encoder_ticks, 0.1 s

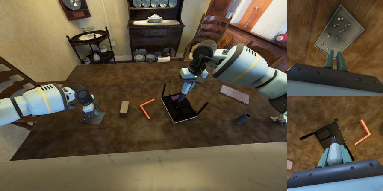R joints 95 47 -72 99 -97 99 -130, 499 -261 246, 0 1 -100, 0 100 1, 33. L joints 92 47 -102 85 84 -64 -39, 505 298 47, -1 -7 -100, 98 20 -2, 11. Torso joints 474. Base. Camera 145 -5 630, 64 -4 -77, -6 -100 0
3124,2585,1226,3175,945,3171,568,33,3093,2584,893,3019,3007,1320,1607,11,474,0,0,2048

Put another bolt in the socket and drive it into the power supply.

3123,2586,1223,3174,938,3172,566,22,3108,2577,869,2997,2996,1313,1467,13,474,0,0,2048
